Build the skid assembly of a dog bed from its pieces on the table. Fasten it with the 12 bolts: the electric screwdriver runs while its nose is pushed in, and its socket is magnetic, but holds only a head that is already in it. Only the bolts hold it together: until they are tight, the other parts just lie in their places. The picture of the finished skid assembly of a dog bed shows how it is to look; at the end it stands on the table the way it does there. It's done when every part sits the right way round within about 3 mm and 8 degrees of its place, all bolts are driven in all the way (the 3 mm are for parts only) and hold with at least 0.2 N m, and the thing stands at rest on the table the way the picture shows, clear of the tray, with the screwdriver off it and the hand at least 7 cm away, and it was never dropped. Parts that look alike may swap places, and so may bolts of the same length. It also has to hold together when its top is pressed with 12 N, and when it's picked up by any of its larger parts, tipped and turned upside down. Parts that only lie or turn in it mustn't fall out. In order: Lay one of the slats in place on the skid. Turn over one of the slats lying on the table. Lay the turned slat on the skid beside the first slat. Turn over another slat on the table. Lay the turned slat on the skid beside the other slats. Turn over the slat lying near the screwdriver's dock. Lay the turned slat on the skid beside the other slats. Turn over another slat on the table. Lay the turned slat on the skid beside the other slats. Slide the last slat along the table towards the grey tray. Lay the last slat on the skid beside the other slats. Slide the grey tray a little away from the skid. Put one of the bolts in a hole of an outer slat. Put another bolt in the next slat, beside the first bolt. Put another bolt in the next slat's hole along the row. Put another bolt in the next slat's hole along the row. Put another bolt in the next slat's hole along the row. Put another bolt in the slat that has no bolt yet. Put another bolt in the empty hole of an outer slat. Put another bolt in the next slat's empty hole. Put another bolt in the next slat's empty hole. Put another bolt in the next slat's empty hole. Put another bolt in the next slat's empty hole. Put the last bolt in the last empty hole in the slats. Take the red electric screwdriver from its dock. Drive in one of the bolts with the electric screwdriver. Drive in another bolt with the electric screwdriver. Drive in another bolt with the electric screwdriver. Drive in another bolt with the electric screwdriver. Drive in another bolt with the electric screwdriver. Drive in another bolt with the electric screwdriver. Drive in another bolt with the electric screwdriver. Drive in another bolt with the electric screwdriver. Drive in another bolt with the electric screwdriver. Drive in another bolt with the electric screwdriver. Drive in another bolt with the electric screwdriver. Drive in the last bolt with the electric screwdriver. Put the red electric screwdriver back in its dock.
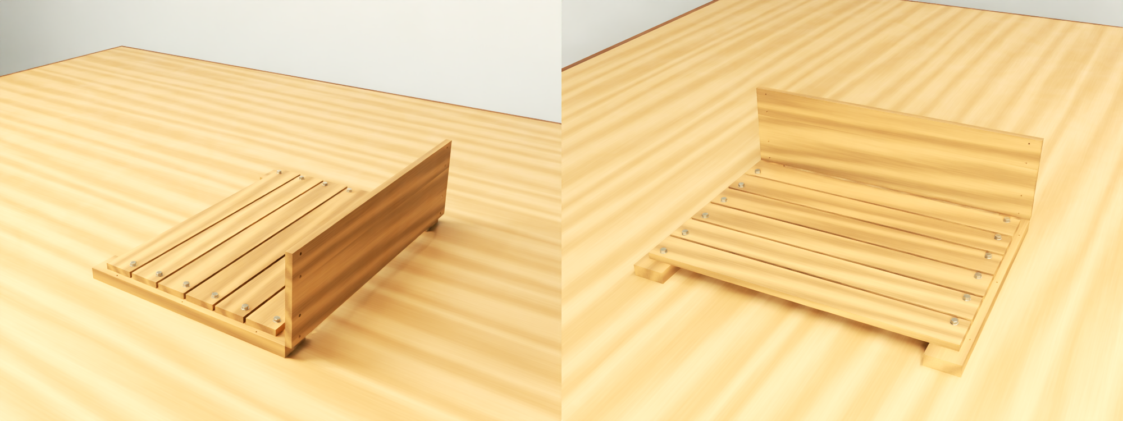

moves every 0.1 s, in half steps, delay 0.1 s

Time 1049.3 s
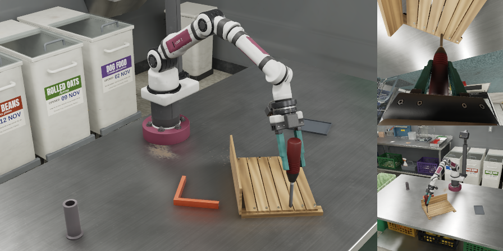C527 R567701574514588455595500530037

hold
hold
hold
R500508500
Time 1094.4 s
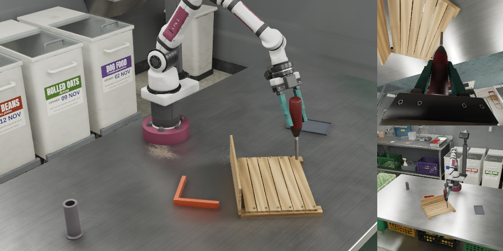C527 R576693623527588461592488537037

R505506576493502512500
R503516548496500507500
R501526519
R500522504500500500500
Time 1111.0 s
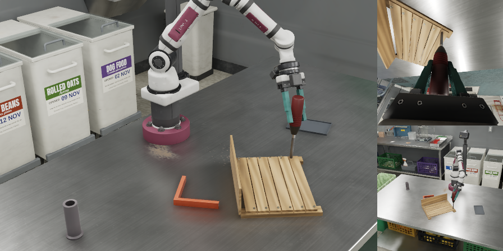C527 R580701642512587452593508537037

R536508514492498523500
R534512513490498522500
R534510513491498520500
R529508510493498517500
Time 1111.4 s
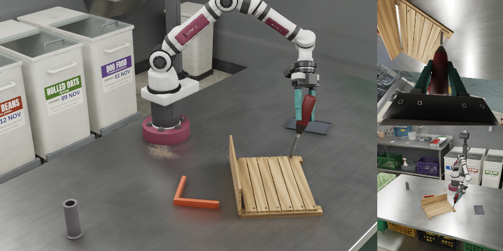C527 R587702645493584445589530535037

R523506508493498512500
R516498504495498504500
R511490501
R498482499502500492500
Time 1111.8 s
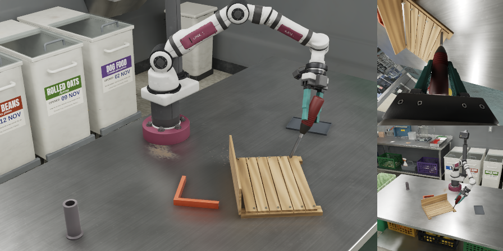C527 R591703647484580442584542534037

R485476498505500487500
R467474493507502479500
R448474487509504475500
R435478484511504472500
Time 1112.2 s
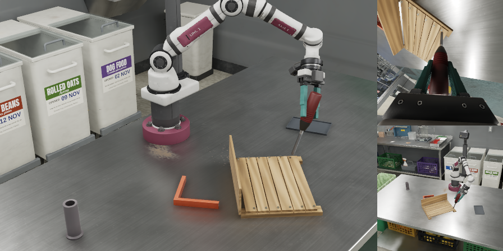C527 R589699646493582444588532535037

R430482486512504470500
R436490487510504474500
R447496488509504480500
R464502491508504486500
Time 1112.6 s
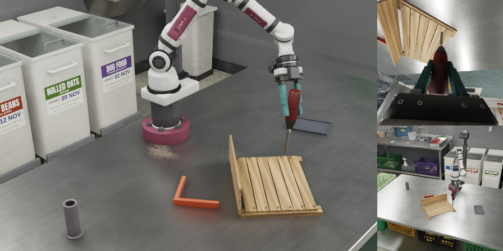C527 R575696643510586450593509535037

R478500494505502491500
R489498499501500494500
hold
hold
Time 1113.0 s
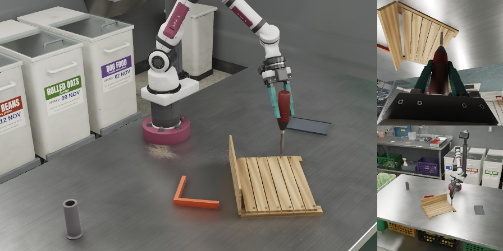C527 R570696641517587454594500534037

R500498500
hold
hold
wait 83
R499502502
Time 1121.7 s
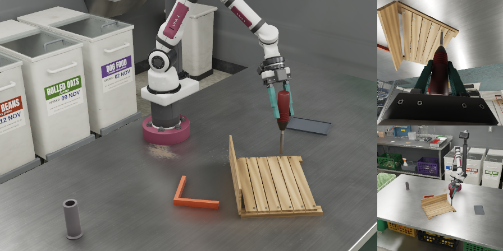C527 R569696641517587453594499534037

R499504502
R499504502
R499504502
R499506502
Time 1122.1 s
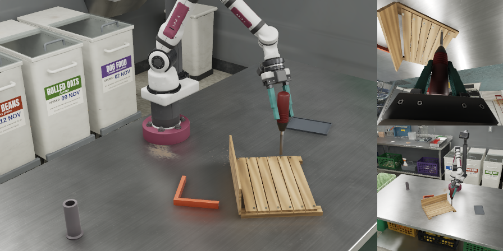C527 R569697642517587453594499534037

R499506502
R500506500
R500506500
R497508501
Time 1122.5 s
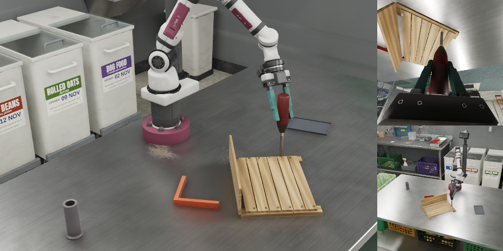C527 R569699642517587453594500534037

R498510499
R500512500
R500512500
R499512502
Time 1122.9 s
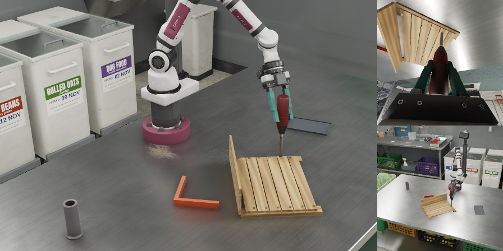C527 R569700641517586452594500534037

hold
hold
hold
hold
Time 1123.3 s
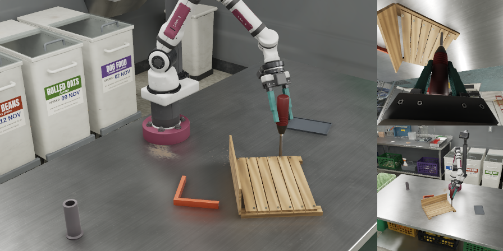C527 R569700642517586453594500534036

R501510498
hold
hold
hold
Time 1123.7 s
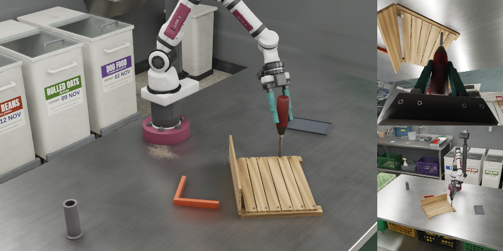C527 R569700642516587453594501534037

hold
R500508500501500498500
hold
hold
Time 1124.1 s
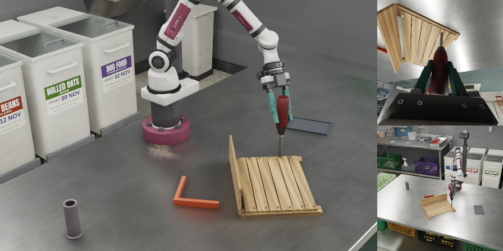C527 R569701642517587453594500534037

R503508499
hold
hold
R500508500
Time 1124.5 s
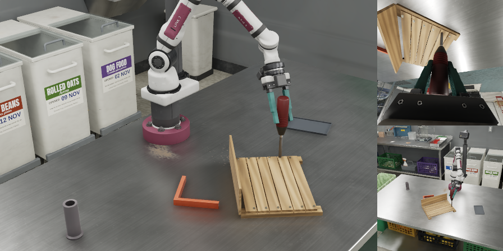C527 R569701642516587453594501534037

hold
hold
hold
hold
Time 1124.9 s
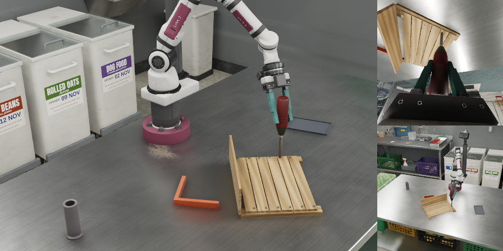C527 R569701642516587453594500534037

hold
hold
R501508498
hold
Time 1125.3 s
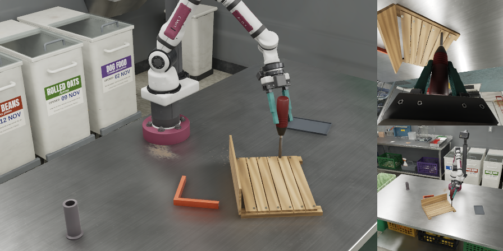C527 R569701642516587453594500534037

hold
R502508501
hold
hold
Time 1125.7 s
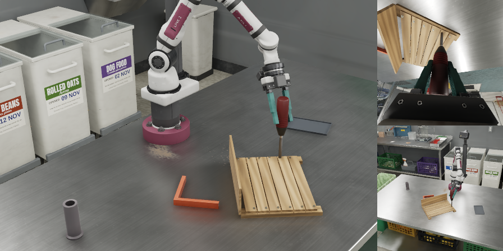C527 R569701642516587453594501534037

hold
hold
hold
hold
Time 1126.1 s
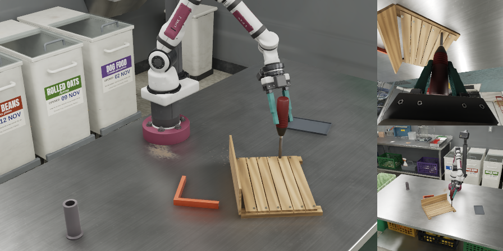C527 R569701642516587453594501534037

hold
hold
hold
hold
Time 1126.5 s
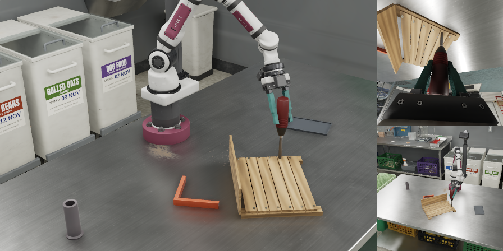C527 R569702642516587453594501534037

hold
hold
hold
hold
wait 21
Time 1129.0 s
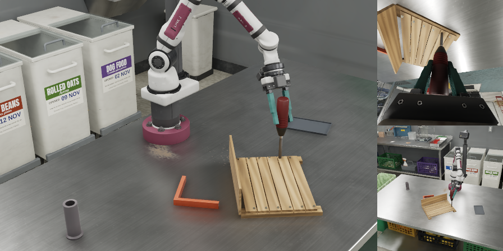C527 R569702642516587453594501534037

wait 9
R503500499
R508498502499500502500
R514500503499500506500
R524502507496500511500
R532504509492498518500
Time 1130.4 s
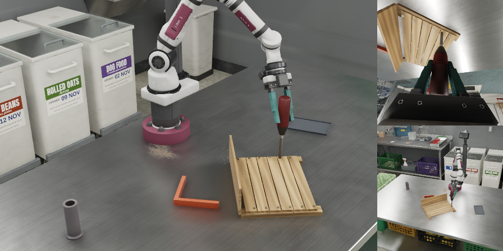C527 R570701642513587452594504534037

R537506512493498521500
R537508512493498521500
R537508512491498520500
R534510513491498520500
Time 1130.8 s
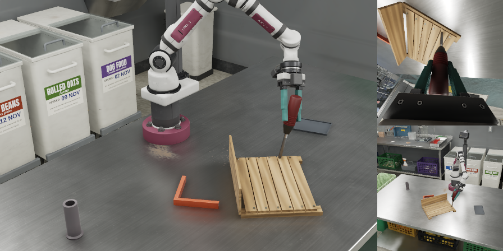C527 R577702644496585447591525533037

R529508510493498517500
R524506507494498510500
R516498504497498505500
R511488501499498497500
